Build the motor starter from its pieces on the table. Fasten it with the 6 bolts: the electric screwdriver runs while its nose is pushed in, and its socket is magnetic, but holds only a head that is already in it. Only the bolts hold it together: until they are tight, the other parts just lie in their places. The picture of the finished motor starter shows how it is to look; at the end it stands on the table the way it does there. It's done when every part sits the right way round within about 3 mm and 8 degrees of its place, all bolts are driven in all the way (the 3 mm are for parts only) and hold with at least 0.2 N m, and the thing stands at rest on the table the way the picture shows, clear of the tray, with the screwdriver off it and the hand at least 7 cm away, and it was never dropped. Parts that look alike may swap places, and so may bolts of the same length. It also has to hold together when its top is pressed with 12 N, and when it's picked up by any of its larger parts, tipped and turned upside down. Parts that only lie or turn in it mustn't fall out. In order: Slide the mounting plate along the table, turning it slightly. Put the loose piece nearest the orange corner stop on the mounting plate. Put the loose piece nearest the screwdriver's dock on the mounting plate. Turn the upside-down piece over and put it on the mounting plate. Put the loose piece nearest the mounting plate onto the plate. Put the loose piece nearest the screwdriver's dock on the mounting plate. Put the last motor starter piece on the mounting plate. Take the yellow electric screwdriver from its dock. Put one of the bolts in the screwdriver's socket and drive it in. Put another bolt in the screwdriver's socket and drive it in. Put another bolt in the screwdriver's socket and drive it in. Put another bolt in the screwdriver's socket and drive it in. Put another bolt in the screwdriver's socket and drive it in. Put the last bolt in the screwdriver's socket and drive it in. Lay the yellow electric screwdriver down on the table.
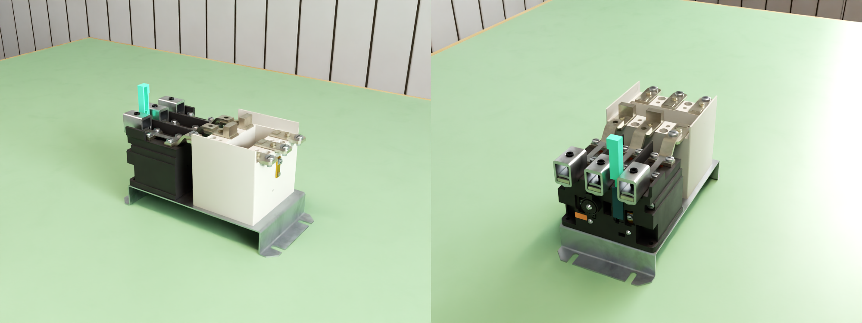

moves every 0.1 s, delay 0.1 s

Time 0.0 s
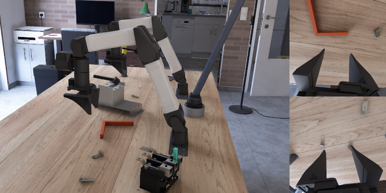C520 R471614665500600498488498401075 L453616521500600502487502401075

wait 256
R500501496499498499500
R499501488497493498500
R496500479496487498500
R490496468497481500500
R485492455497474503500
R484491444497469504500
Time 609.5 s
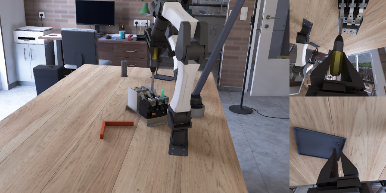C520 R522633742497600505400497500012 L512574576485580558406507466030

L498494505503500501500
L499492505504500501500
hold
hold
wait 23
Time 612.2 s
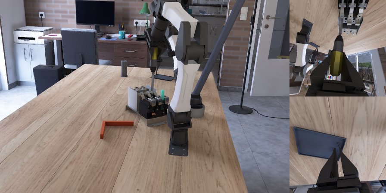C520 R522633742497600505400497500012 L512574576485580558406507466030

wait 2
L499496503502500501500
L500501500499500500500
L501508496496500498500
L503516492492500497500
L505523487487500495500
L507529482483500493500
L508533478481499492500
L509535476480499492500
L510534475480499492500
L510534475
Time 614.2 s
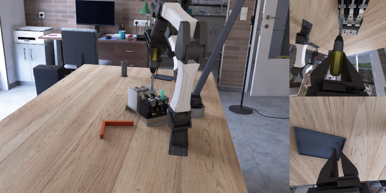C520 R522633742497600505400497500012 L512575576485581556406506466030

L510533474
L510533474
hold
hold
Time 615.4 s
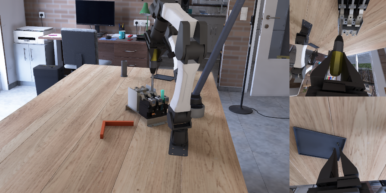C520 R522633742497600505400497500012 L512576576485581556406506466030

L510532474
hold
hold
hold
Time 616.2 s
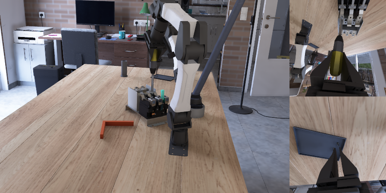C520 R522633742497600505400497500012 L512576576484581556407507464030

hold
hold
hold
hold
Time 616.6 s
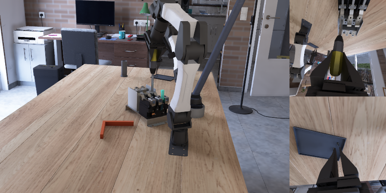C520 R522633742497600505400497500012 L512576576484581556407507464030

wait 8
L508527480484501494500
L505519487489500496500
L502509494494500498500
L499499500500500500500
L499488503505500503500
L499476504511500505500
L499470504514500506500
L499467503515500507500
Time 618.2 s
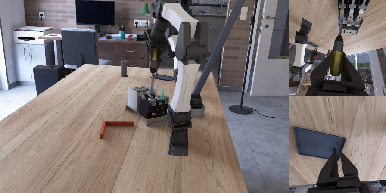C520 R522633742497600505400497500012 L512574576484580558407508464030

L500464501516500508500
L500463500516501508500
L500468500
L499477501510500506500
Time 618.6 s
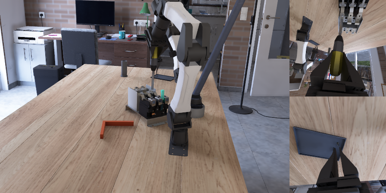C520 R522633742497600505400497500012 L513571574483577562407508464030

L498485504507500504500
L497490506505500503500
L497491506504500503500
hold
L497491506
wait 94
R499497502502500500503
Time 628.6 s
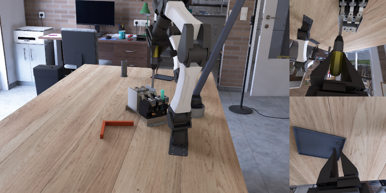C520 R522633742497600505400497500012 L513570574482576563407507465030

R498495504504500501500
R497492507507501501494
R497490509509501501500
R497488509511501501500
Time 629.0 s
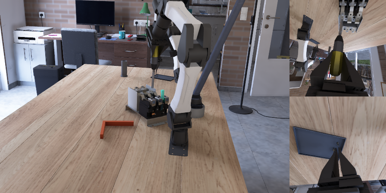C520 R522633742496600506400496500007 L513570574482576563407507465030

R497490508
R498495506508501500500
R498499505
R499502504
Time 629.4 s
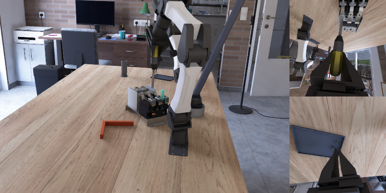C520 R522632743495599510400495500007 L513570574482576563407507465030

hold
hold
R499500503503501500500
R500504501500500500500
R500505500499500500500
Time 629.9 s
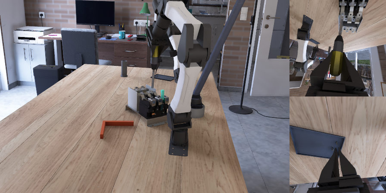C520 R522633743495599510400495500007 L513570574482576563407507465030

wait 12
R500505500
R500508499498500499500
R501511499497500499500
R501513498496500498500
R501515498
R501515498495500498500
R501513498
R500512498
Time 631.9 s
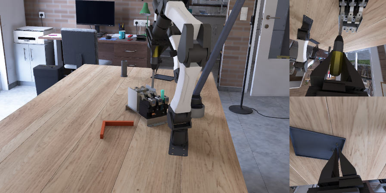C520 R522636742496600508400496500007 L513570574482576563407507465030

R500511498497500499500
R501512498497500499500
R502514497496500498500
R502514497
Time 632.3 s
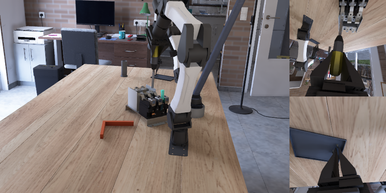C520 R522637742497600507400497501007 L513570574482576563407507465030

hold
R500503500499500499500
R498495502502500501500
R498493503
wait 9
R499494503502500501494
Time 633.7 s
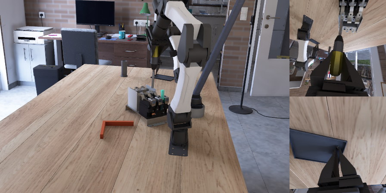C520 R522638742497600505400497501007 L513570574482576563407507465030

hold
hold
hold
hold
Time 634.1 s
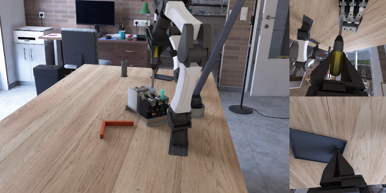C520 R522638742497600506400497501000 L513570574482576563407507465030

hold
hold
hold
hold
hold
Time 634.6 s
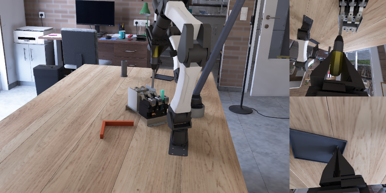C520 R522638742497600506400497501002 L513570574482576563407507465030

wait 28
R498492502
R499480502503500501500 L498489504503500502500
R499469502505500502500 L499487504503500501500
R499466501504500502500 L498481505505500501500
R496465500503501503500 L496473510509499502500
R487465496502500506500 L489464524516499504500
R476468489499500509500 L482457538521498505500
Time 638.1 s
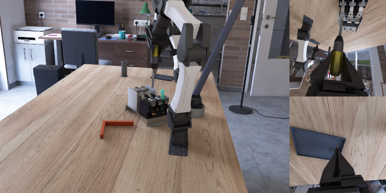C520 R522633742496600507400496500002 L513569574482576563407508464030

R464477472494498511500 L471458551524497506500
R452484458490497512500 L459459562525495508500
R444488448487495513500 L451461567525494509500
R443490441485495513500 L447462568525494509500
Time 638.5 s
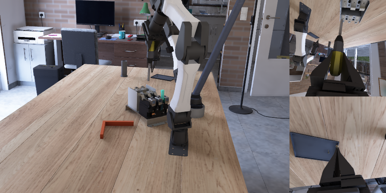C520 R514630737490599503401490498002 L507565582479570568408509462030

R447492436483495512500 L446465565523494509500
R451491434482496512500 L448469560522494508500
R454489433482496511500 L455471551519495508500
R456486431481496510500 L463473542
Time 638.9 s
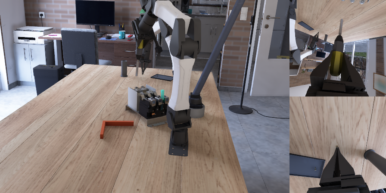C520 R498631721481598489402480492002 L494565597472563572410509457030

R460483430481496509500 L473471533516498506500
R464481428480496509500 L479469525
R468480427479497507500
R471480425478497506500
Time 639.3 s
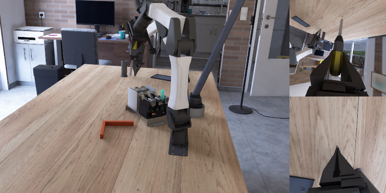C520 R485630701476592471405471488002 L487567602469561573411509455030

R474479425478497505500
R477478424477497503500 L491468516
R481477423477496502500
R484475423476496501500
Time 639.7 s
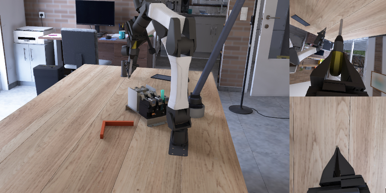C520 R477627682476585453407466488002 L487566602469561573411509455030

R488473422476496499500
R493472421475496497500
R497470422475497495500
R500468423475497494500
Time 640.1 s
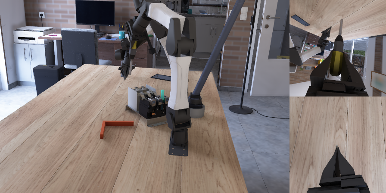C520 R473624660481575436407465487002 L487566603469561573411509455030

R505467424475497492500
R509466426475496491500
R514466427475496489500
R518466429475495487500
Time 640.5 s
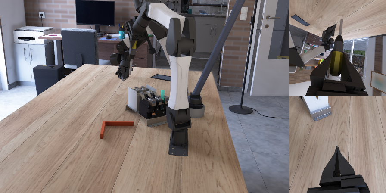C520 R474619642489563423406468487002 L487566603469561573411509455030

R522466433477495485500
R524466438479495484500
R525466447482495485500
R523465457486496487500
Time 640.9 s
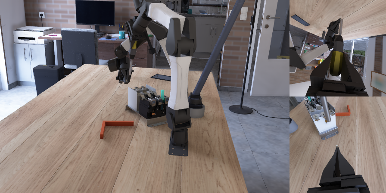C520 R480613621505547412404478483002 L487566603469561573411509455030

R515463471490498493500
R506462482493500498500
R502467490495501500500
R500473494
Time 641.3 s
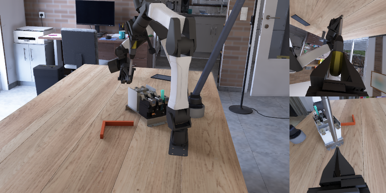C520 R484607614509541409404480481002 L487566603469561573411509455030

hold
R499484496 L492469515
R499492498498500500500 L494471511511500505500
R499500500500500500500 L496473507510500506500
R499501500 L497474506
R499501500
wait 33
R500500500 L496473507
R503497499500500498500 L494470510512500507500
R505495499500500497500 L494468513513500508500
R503496499500500499500 L495471510511500507500
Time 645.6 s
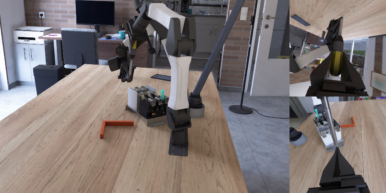C520 R484606613509541409403481482002 L487566603469560573411509455030

R501497500500500501500 L496475507510500505500
L497477505509500505500
hold
hold
hold
hold
hold
hold
hold
hold
hold
hold
hold
hold
hold
hold
hold
hold
hold
hold
hold
hold
hold
L498478504508500505500
R500496499500501499500 L500481501505501505500
R499496499
R499496500500500500500 L498478504507501505500
R500497500500500501500 L497475506509500505500
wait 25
L498479503507501505500
L500483500504502505500
L499481502506502505500
L498477505508501505500
L497475507509500505500
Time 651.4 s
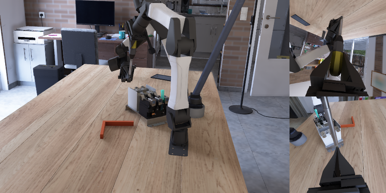C520 R483606614509541409403482482002 L488566603469560574411509455030

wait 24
R500495499 L496479508508500504500
R500493499498500501500 L495484510507500504500
R500492499 L494488512506500503500
L494489513
L494493512504500502500
L495498510503500502500
R500492499 L495498509502500501500
L495497509
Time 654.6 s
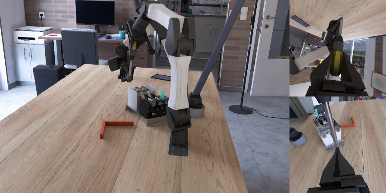C520 R483606614509541409403482482002 L487568603470562573411509455030

R500491499 L495498509
R499490498497500501500 L495499508502500501500
L495499508
hold
R499491499 L496492507504500502500
R499493499498500501500 L497483506507500504500
R499493500499500501500 L498479506508500504500
L498479506
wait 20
R500494499499500501514 L497479506
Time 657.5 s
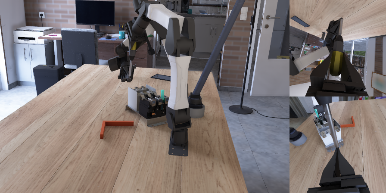C520 R483606614509541409403482482002 L487568604470562573411509455030

R500495499499500501508 L497477506508500505500
R500497500500500501505 L497476506509500505500
hold
hold
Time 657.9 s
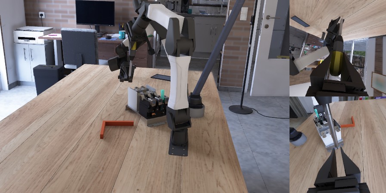C520 R483606614509541409403482482018 L487568604470562573411509455030

hold
hold
hold
hold
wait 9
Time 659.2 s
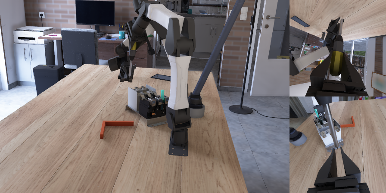C520 R483606614509541409403482482018 L487568603470562573411509455030

hold
hold
hold
hold
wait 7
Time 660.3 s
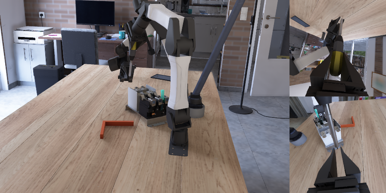C520 R483606614509541409403482482018 L487568603470562573411509455030

hold
hold
hold
hold
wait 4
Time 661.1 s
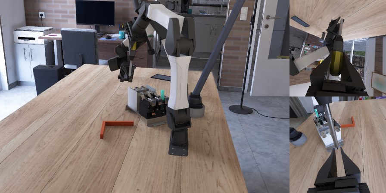C520 R483606614509541409403482482018 L487568603470562573411509455030

hold
hold
hold
hold
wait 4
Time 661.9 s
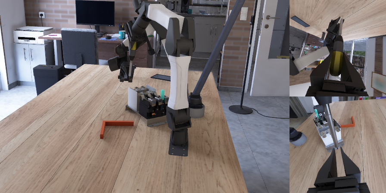C520 R483606614509541409403482482018 L487568603470562573411509455030

hold
hold
hold
hold
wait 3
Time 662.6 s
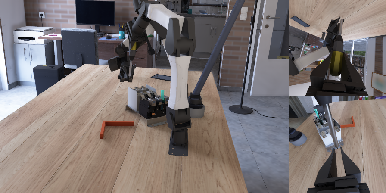C520 R483606614509541409403482482018 L487568603470562573411509455030

hold
hold
hold
hold
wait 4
